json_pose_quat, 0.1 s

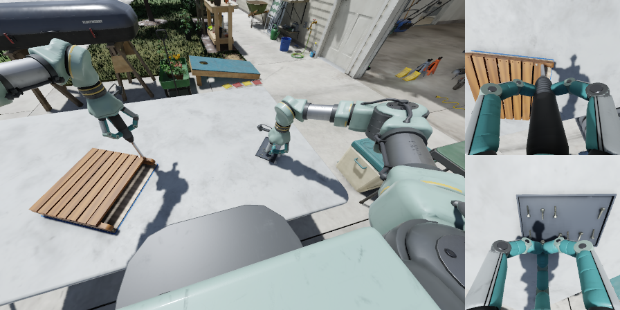R 514 -338 790, 0 0 -100, 29 -96 0, 0, tips 0 -7 133, 7 4 133, -6 4 131. L 619 254 967, 0 -2 -100, 18 -98 2, 27, tips 0 23 132, 17 -10 132, -19 -11 132. Base. Head -15 50. Camera 101 -20 1357, 61 -16 -77, -26 -97 0
{"right": {"position": [0.514, -0.338, 0.790], "rotation": [0.000, -0.989, -0.146, 0.001], "gripper": 0.000, "thumb": [0.000, -0.007, 0.133], "index": [0.007, 0.004, 0.133], "middle": [-0.006, 0.004, 0.131]}, "left": {"position": [0.619, 0.254, 0.967], "rotation": [0.009, 0.996, 0.088, -0.002], "gripper": 0.027, "thumb": [0.000, 0.023, 0.132], "index": [0.017, -0.010, 0.132], "middle": [-0.019, -0.011, 0.132]}, "base": [0.000, 0.000, 0.000], "head": [-0.262, 0.881]}

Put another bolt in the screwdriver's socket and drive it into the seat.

{"right": {"position": [0.514, -0.338, 0.791], "thumb": [0.000, -0.004, 0.131], "index": [0.002, -0.001, 0.128], "middle": [-0.003, 0.002, 0.129]}, "left": {"position": [0.619, 0.255, 0.967], "rotation": [0.009, 0.996, 0.088, -0.001], "gripper": 0.012, "thumb": [0.000, 0.009, 0.124], "index": [0.001, -0.001, 0.120], "middle": [-0.002, -0.001, 0.120]}, "head": [-0.260, 0.881]}
